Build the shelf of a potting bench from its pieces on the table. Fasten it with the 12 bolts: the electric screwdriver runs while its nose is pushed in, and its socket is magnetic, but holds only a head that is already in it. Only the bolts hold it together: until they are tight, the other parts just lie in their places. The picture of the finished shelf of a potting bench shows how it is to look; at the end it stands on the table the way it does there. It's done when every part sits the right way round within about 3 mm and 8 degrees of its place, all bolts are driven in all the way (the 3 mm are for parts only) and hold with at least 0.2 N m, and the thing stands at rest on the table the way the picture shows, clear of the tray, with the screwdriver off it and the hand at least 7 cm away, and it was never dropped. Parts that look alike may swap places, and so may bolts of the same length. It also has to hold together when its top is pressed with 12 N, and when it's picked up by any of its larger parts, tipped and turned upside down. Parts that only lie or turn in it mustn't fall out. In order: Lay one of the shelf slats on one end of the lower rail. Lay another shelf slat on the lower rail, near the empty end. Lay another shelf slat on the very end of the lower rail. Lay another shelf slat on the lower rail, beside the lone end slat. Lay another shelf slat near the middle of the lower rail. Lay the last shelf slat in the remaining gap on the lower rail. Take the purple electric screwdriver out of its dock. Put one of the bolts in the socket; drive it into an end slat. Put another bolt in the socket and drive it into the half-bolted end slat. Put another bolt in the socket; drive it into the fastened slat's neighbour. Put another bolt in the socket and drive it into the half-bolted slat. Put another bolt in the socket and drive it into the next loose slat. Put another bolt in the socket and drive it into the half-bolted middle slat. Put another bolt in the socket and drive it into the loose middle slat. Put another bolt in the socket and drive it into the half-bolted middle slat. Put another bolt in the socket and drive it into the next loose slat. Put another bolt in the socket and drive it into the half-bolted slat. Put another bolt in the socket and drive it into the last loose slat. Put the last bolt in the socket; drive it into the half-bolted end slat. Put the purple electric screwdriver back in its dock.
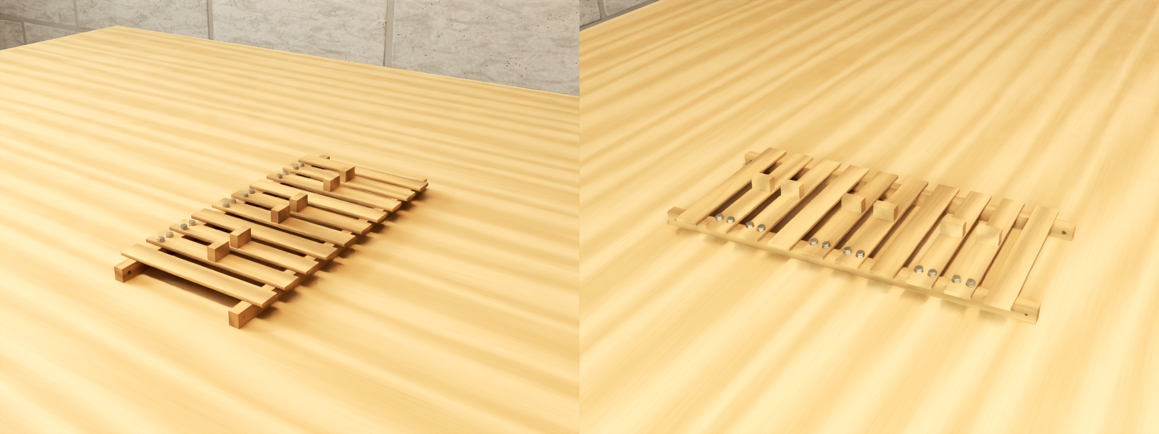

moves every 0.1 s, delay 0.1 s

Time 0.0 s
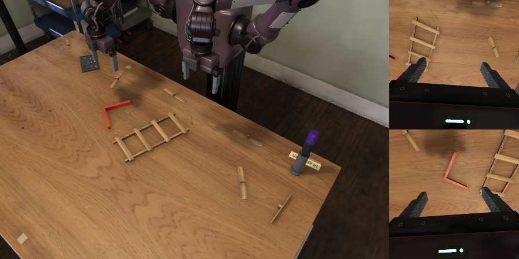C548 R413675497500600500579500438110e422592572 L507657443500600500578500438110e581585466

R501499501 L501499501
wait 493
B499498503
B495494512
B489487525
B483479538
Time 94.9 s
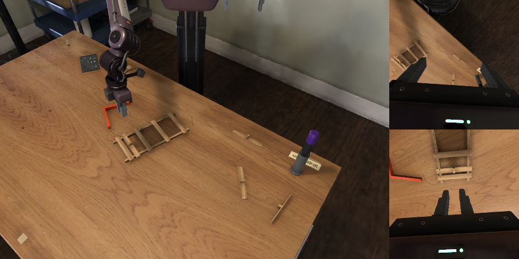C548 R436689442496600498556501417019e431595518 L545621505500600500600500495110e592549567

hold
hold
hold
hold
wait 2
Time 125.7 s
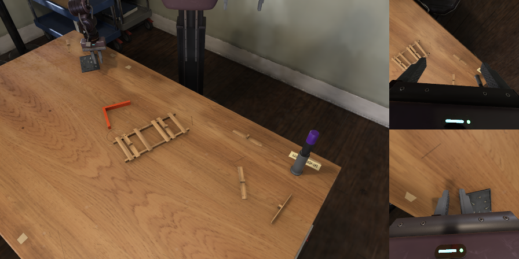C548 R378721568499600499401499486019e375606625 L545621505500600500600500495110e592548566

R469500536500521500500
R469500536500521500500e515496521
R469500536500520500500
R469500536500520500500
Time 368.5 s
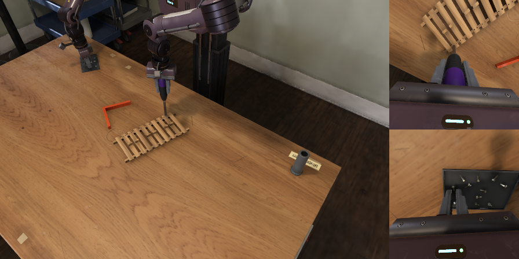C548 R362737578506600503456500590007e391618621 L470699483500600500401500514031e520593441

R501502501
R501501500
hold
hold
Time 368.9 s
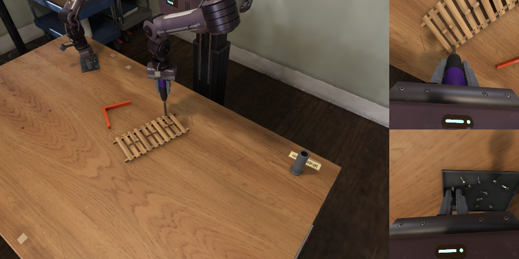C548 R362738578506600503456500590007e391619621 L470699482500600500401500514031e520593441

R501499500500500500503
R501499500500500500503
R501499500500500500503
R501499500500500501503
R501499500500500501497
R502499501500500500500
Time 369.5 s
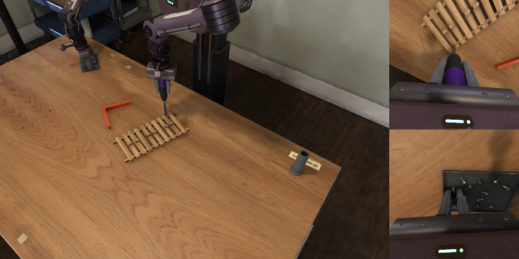C548 R362739578506600503456500590010e391619620 L470699482500600500401500514031e520593441

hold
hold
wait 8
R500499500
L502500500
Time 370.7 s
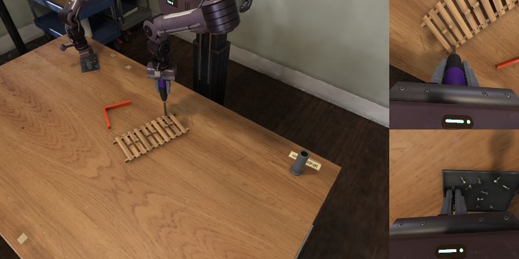C548 R362739578506600503456500590004e391619621 L470699482500600500401500514031e520593441

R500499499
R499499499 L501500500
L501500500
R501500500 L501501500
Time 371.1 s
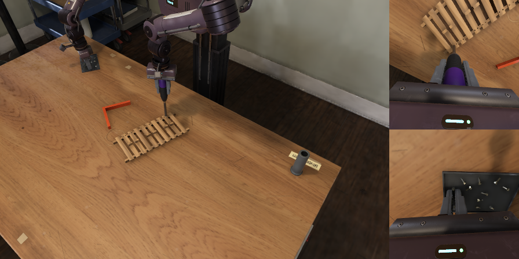C548 R361739578506600503456500590004e390619620 L470699482500600500401500514031e520593441

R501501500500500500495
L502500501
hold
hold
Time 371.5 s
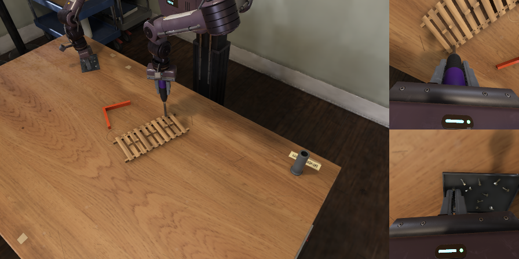C548 R361739578506600503456500590004e390620620 L470700482499600500401499514031e520594441

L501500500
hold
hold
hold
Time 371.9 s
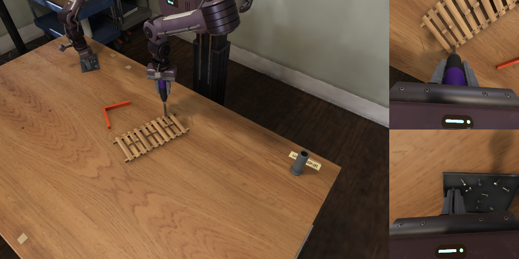C548 R361739578506600503456500590001e390620620 L470700482499600500401499514031e520594441

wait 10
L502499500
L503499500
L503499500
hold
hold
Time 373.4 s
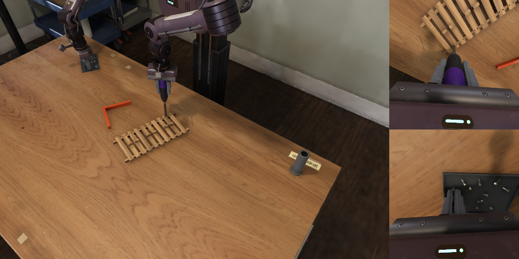C548 R361739578506600503456500590001e390620620 L470700482499600500401499514031e521594441

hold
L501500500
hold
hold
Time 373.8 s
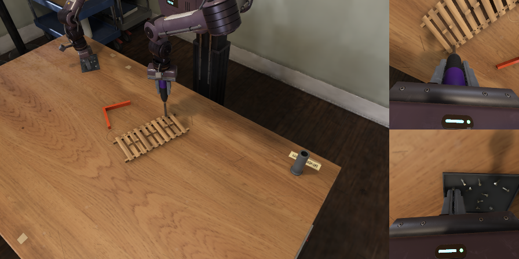C548 R361739578506600503456500590001e390620620 L470700482499600500401499514031e521594441

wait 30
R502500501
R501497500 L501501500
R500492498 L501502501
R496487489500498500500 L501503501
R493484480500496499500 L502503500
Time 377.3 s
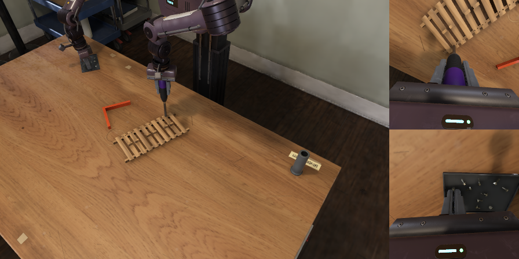C548 R361738577506600503456500590001e390619620 L470700482500600500401500514031e520594441

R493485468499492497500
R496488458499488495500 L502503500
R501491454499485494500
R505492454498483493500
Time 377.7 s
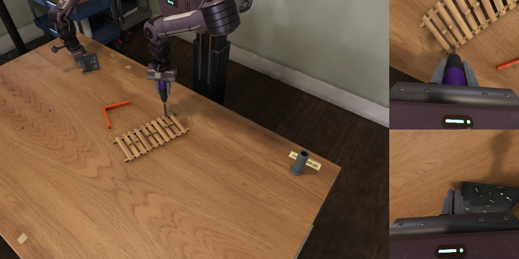C548 R358732564510599503446503584001e388624613 L470701482499600500401499514031e520594441

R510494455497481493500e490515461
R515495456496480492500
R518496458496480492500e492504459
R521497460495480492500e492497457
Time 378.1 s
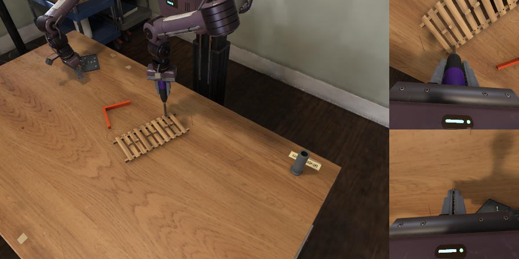C548 R361729544521598502425514565001e384631598 L470701482500600500401500514031e520595441

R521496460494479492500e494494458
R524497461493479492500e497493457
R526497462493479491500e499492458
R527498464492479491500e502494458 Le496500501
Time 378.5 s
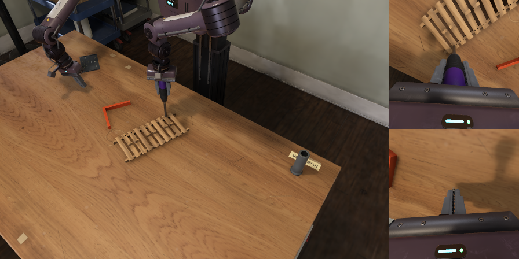C548 R370729526532595503412529537001e381629580 L470701482499600500401499514031e520594441

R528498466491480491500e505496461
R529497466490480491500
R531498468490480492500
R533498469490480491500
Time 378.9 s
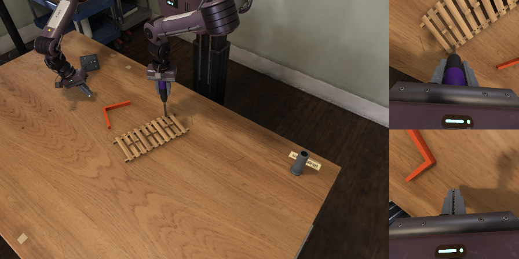C548 R381728510544590502410544503001e382627564 L470701482499600500401499514031e520594441

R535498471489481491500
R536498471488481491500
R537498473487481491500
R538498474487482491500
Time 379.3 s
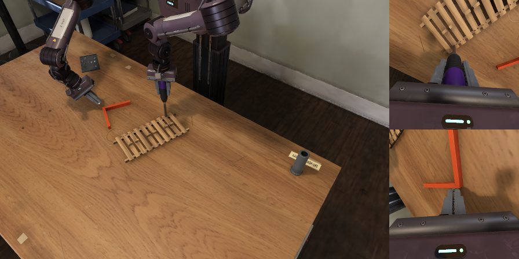C548 R396727496555583503421553468001e387629551 L470701482499600500401499514031e520594441

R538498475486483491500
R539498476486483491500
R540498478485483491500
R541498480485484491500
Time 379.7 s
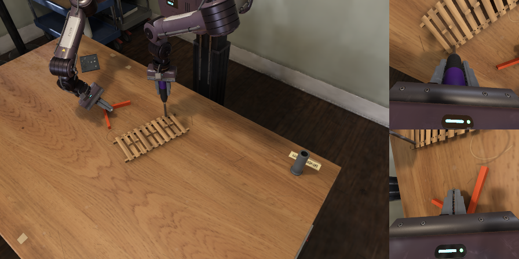C548 R412727484565576503442553438001e394631541 L470701482499600500401499514031e520594441

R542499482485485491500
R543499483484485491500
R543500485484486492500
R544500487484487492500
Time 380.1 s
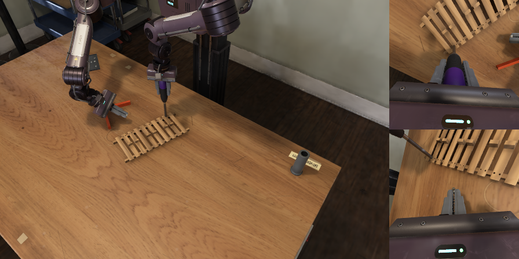C548 R430727475574567503467541415001e400633534 L470701482499600500401499514031e520594441

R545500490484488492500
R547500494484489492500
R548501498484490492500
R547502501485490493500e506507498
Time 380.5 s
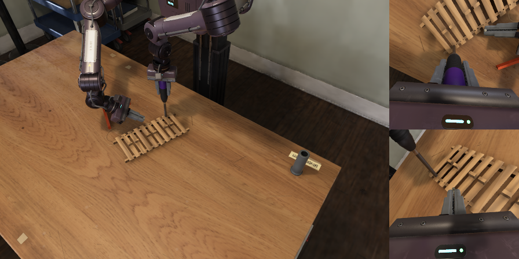C548 R450727470581558503488521403001e404637531 L470701482499600500401499514031e520594441

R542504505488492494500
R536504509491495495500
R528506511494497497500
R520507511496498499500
